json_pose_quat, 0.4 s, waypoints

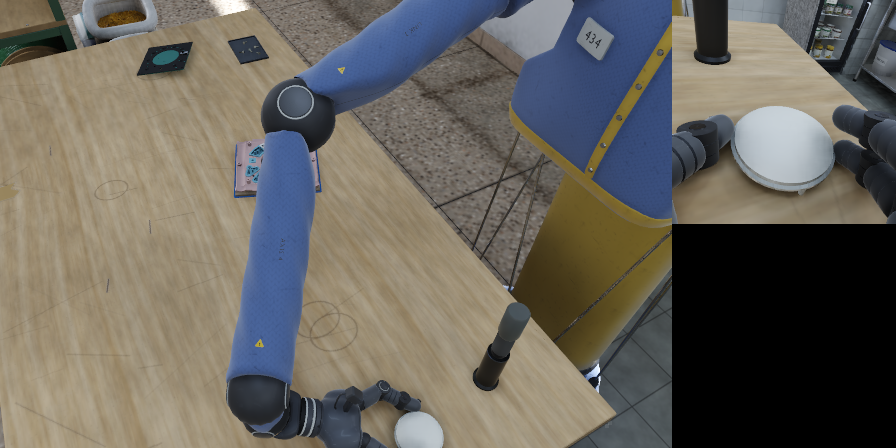R 605 211 782, -83 44 -34, 42 90 14, 78, tips 0 -51 177, 15 47 178, -15 52 179. Base. Camera 889 438 1696, -32 -58 -75, -88 47 1
{"arm": {"position": [0.605, 0.211, 0.782], "rotation": [0.546, -0.138, -0.807, -0.178], "gripper": 0.078, "thumb": [0.000, -0.051, 0.177], "index": [0.015, 0.047, 0.178], "middle": [-0.015, 0.052, 0.179]}, "base": [0.000, 0.000, 0.000]}

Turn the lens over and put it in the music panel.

{"arm": {"position": [0.605, 0.211, 0.792], "rotation": [0.526, -0.130, -0.824, -0.163], "gripper": 0.062, "thumb": [0.000, -0.047, 0.176], "index": [0.015, 0.046, 0.178], "middle": [-0.015, 0.045, 0.178]}}
